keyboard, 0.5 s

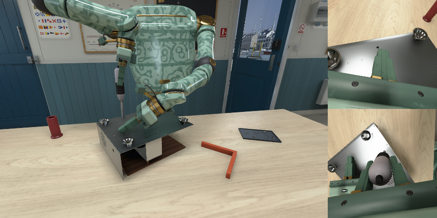R -170 107 593, -22 97 -11, -23 5 97, 31. L -141 244 461, -83 54 -14, -17 1 99, 0. Base. Camera 364, 0 35 94, 100 1 0

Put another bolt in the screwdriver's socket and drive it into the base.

R> x10
